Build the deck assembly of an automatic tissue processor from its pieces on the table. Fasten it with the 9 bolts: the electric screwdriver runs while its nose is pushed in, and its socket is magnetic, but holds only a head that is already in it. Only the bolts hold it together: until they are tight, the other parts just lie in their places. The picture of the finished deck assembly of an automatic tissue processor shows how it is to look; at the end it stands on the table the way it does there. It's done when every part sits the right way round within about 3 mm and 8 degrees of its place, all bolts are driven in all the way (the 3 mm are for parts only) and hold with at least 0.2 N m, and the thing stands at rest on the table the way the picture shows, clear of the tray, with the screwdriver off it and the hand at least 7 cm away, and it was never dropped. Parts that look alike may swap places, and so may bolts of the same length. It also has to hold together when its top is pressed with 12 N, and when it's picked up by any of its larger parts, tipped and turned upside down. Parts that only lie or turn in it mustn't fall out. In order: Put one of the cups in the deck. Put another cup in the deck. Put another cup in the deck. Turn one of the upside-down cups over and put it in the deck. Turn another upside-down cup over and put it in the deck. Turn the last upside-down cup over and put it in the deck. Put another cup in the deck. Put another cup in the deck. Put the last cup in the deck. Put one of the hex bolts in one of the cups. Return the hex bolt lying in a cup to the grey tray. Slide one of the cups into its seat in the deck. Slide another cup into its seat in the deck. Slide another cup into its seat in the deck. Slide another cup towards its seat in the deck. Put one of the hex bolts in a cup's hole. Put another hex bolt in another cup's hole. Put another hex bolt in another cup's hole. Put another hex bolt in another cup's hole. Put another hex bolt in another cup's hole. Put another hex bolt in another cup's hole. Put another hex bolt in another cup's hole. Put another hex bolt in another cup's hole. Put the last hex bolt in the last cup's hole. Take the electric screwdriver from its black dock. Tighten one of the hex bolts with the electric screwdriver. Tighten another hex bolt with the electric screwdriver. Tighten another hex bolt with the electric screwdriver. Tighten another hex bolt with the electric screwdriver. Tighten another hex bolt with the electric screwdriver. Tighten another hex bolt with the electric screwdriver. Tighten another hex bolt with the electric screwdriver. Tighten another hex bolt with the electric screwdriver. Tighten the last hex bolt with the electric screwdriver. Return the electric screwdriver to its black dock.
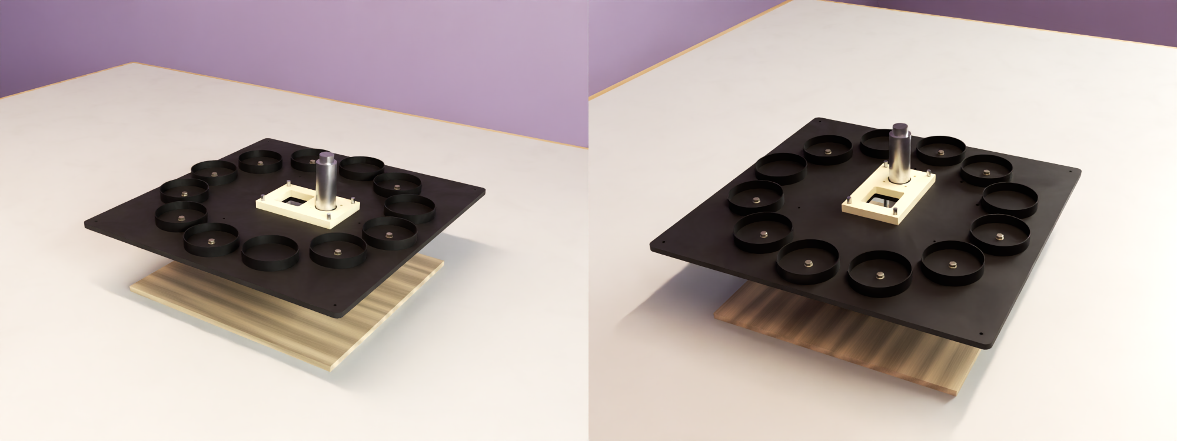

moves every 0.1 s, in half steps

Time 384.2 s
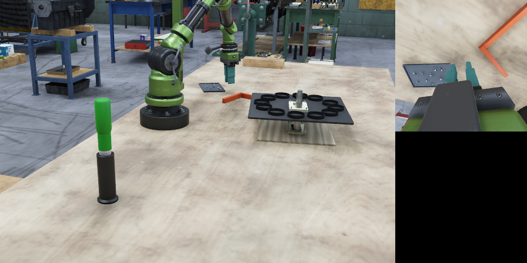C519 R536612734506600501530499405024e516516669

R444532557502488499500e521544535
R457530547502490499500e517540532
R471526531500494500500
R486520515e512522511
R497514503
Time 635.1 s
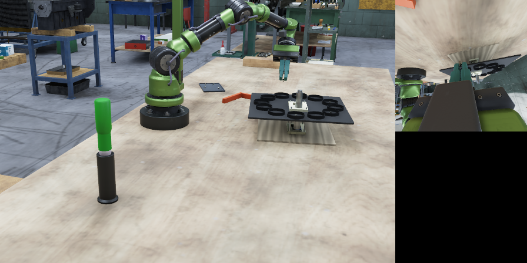C519 R582594677486577438597500478006e536532659

R547496410478496503500e515512482
R543498409478494503500
R541498410480494503500
R537496417482494502500
R532498428482496504500
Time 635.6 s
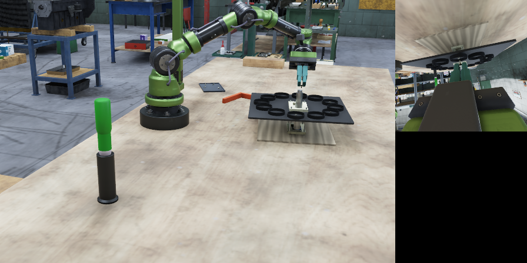C519 R595593650487562422598499483006e540535655

R521502450488498502500
R513506470492498501500
R507506485
R501508496
R498508501
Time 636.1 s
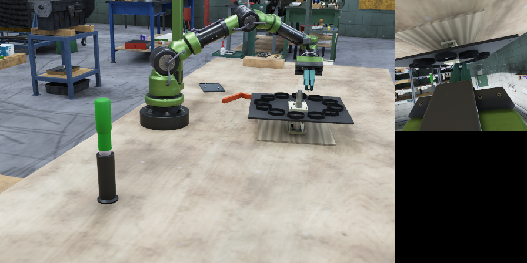C519 R598594642487556418599500484006e541537653

hold
R500502500
hold
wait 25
R500498500
R502494499
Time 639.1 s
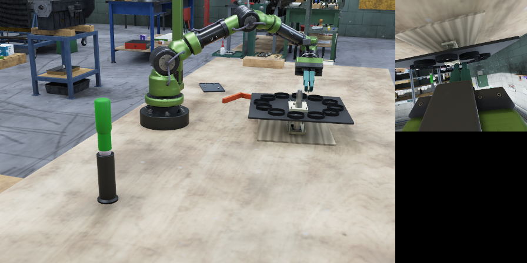C519 R598594642487556418599500484006e541537653

R502490499
R500486500
R496484508502498499500
R493484517504496499500
R483488537508492499500
